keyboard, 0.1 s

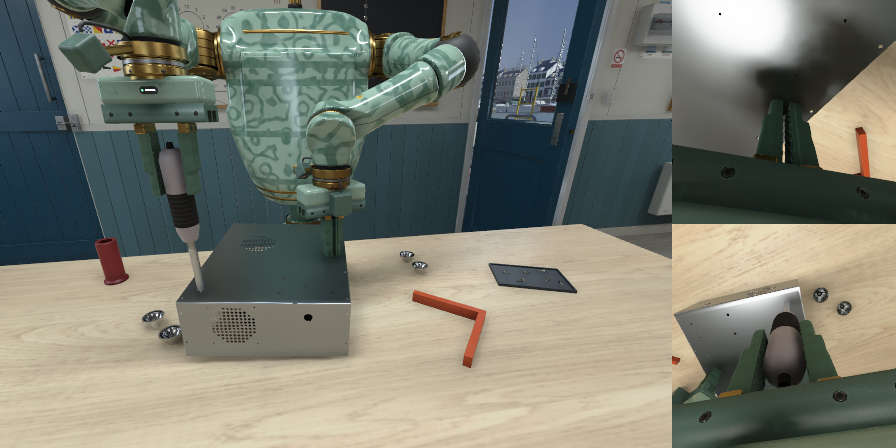R -200 89 384, 0 100 -4, -100 0 -3, 31. L -11 245 523, -1 100 0, 89 1 45, 5. Base. Camera 364, 0 35 94, 100 1 0

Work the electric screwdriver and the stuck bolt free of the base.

R> x10 L> x1
